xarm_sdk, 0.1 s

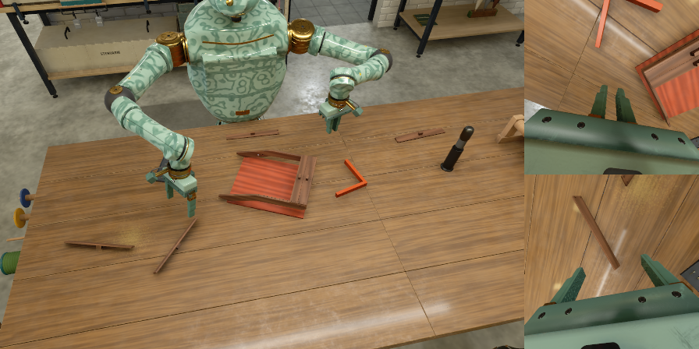R 640 -272 131, 20 -15 -97, -82 -57 -8, 100. L 430 290 162, 0 0 -100, 31 -95 0, 17. Base. Camera 1341 -147 1068, -63 12 -77, 19 98 0
right.set_servo_cartesian([639.6, -271.7, 131.0, -175.4, -13.6, -56.3])
right.set_gripper_position(772)
left.set_servo_cartesian([429.7, 289.8, 162.3, 179.9, 0.2, 18.3])
left.set_gripper_position(128)
base.move(0.0, 0.0, 0.0)

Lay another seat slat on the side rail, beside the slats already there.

right.set_servo_cartesian([673.6, -280.0, 123.4, -177.3, -18.0, -43.9])
right.set_gripper_position(834)
left.set_servo_cartesian([429.6, 290.0, 162.2, 179.9, 0.3, 18.3])
